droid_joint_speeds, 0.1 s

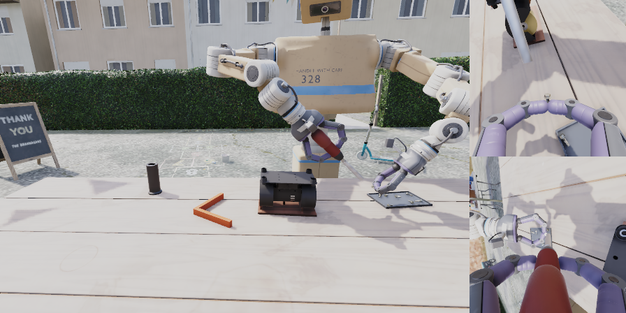R joints 86 29 -99 78 -40 27 -122, 472 -66 174, 1 73 -68, 0 -68 -73, 23, tips 0 -21 130, 0 19 130. L joints 68 11 -79 41 -64 19 101, 463 59 57, -8 -64 -76, -97 22 -8, 0, tips 0 7 128, 0 -7 129. Torso joints 509. Base. Camera 1154 -297 366, -96 -7 -28, -7 100 -2

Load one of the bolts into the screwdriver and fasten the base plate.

[-0.10, -0.12, -0.02, -0.08, 0.08, -0.08, 0.00, 0.93, 0.000, 0.000, 0.000, 0.000, 0.000, 0.000, -0.35, 0.14, 0.48, 0.25, 0.24, -0.19, 0.38, 1.00, 0.000, 0.000, 0.000, 0.000, 0.000, 0.000, 0.000, 0.000, 0.000, 0.00]
